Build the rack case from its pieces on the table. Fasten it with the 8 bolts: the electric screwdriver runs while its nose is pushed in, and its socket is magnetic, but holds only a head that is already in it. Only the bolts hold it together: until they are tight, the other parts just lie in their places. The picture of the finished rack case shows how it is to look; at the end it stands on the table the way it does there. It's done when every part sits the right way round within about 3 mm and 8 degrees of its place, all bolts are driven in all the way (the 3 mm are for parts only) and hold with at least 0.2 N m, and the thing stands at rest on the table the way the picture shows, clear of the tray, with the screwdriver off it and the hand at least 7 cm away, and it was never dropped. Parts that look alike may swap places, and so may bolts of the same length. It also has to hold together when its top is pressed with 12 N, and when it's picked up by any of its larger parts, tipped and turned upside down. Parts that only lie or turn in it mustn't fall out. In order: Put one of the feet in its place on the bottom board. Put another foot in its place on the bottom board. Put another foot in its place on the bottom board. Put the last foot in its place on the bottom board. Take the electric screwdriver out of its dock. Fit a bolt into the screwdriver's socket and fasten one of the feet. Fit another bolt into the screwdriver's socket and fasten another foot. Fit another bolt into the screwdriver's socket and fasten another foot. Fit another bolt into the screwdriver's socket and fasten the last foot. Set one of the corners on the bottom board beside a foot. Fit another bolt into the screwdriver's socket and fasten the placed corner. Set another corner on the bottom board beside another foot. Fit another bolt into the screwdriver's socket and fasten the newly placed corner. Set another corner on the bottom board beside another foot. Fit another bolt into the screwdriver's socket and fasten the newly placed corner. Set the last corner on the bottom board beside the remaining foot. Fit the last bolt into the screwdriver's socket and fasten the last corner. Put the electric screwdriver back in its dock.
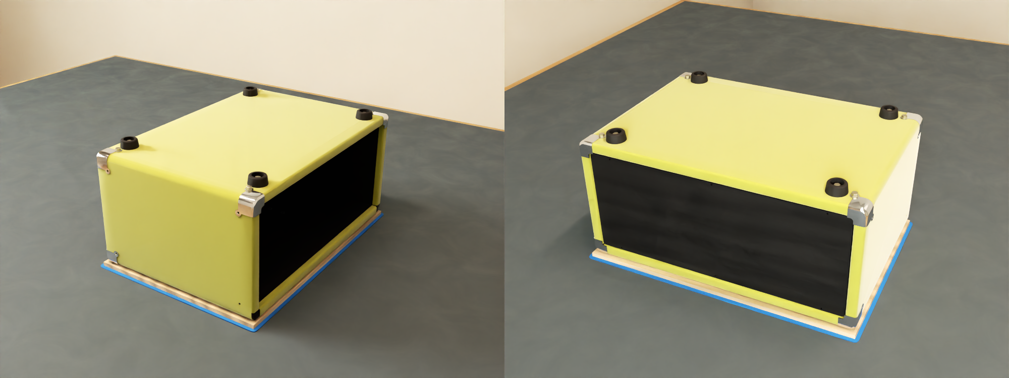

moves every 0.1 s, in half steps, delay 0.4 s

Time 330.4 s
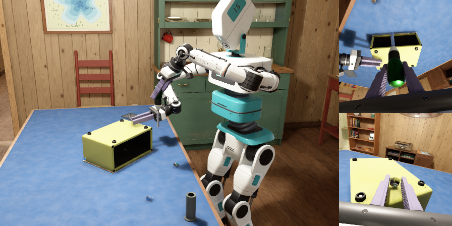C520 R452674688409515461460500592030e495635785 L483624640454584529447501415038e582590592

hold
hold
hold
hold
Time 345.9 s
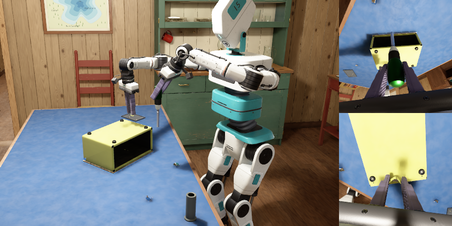C520 R452659690503600505442497581030e489603751 L481624641455584530446501416038e578589593

R504500535500506500500 L491496530501506502500 B500500436
R503500512 L498496510 B500500443
R498498486502498499500 L503498486500498500500 B500500455
R494498461502494499500 L507498462500492500500 B500500470
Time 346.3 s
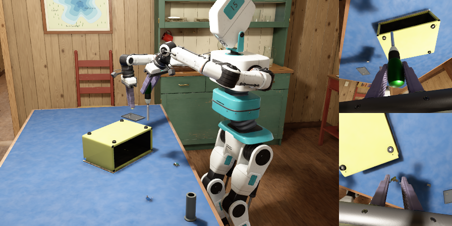C520 R450659728504600504463498593030e498604783 L467625674464584540427501432038e550589607

R488498442500490500500 L510498443500488500500e527496458 B500500487
R486498432501486502500 L512498436500488500500
R487500440503488501500 L511498445502490499500
R492502462500494500500 L509500466502494499500
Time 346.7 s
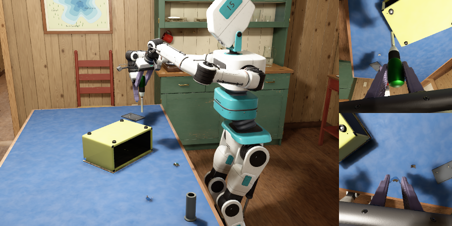C520 R454659754505600503479498598030e508604796 L462625697471584545417501445038e536589615

R496500486498498501500 L503498488
R499500498 L502498499
hold
R501500497 L501498497
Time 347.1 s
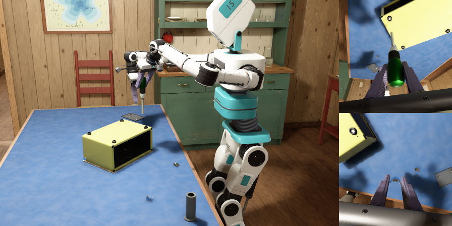C520 R452659742505600504472497596030e506603784 L464625686468584544421502439038e541589606

hold
hold
hold
hold
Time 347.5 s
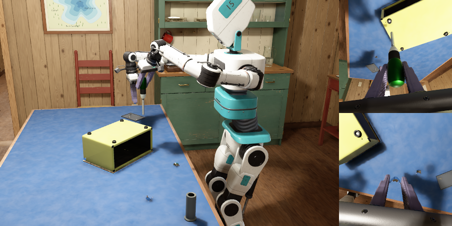C520 R451659741505600503472498596030e506603784 L464625686468584544421502438038e541589606

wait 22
R501500497500504500500 L505498496
R501500493498512501500 L512498488
R501502487494524501500 L524496479
R501504482491536500500 L537494469
R500504476488548498500 L549494457
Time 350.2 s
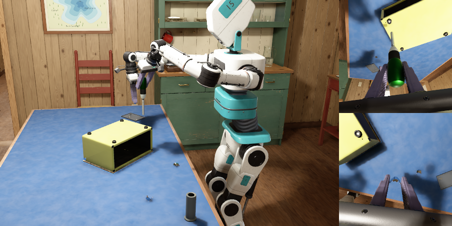C520 R452659741505600503473498596030e506603784 L464625685468584544421501438038e541589606

R500504470487558499500 L559492446
R502504469487564495500 L564492442
R502502469486564493500 L566494441
R500502470485564491500e503510518 L567496443499502498500e568504455
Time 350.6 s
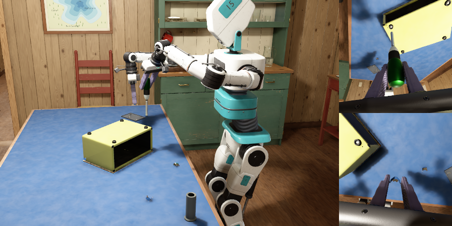C520 R451660737505600496499504600030e506605785 L472624679467584543421501438038e548591599

R500502470484564489500 L565496444
R500500470483564486500 L559494446
R503500471484564483500 L553494451
R501500471483562481500 L542494462
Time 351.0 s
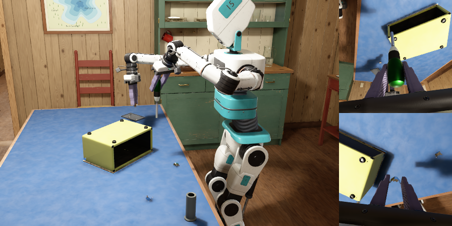C520 R451661730505598483547513588030e506608788 L486623666467584544421501438038e562593587

R501500471482560479500 L528494475
R501500473483560477500 L516496487
R500500474483560475500e506512515
R500500474482560473500
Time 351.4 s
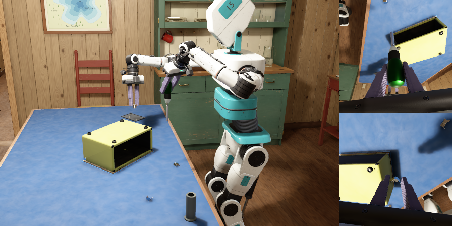C520 R450661723505595469583514553030e507612791 L498622655467584544421501439038e575595581

R501498471483558470500
R501500473482556469500
R500498474481554467500
R500498474480554465500
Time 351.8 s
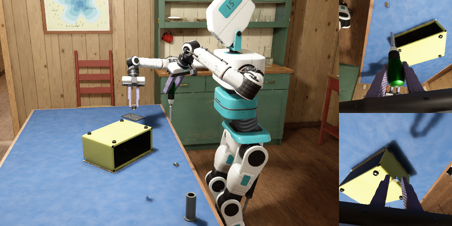C520 R450660718504589454600500509030e509615795 L500621653468584544421501439038e578594580

R500498474481552462500 L500498500
R500498474481550462500e506514513
R500498476481550460500
R501498478479548457500
